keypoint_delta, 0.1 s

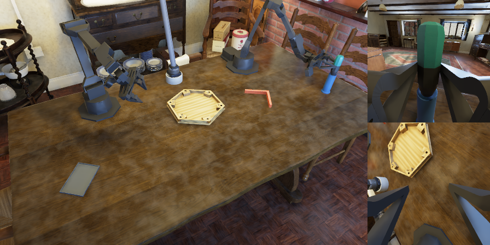R -184 671 954, 45 85 27, -20 39 -90, 66. L 806 697 1256, 67 0 -75, -75 0 -67, 34. Camera 1619, 0 66 75, 100 0 0

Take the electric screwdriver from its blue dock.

R500500500501501496503497504 L500500500507500507492500493
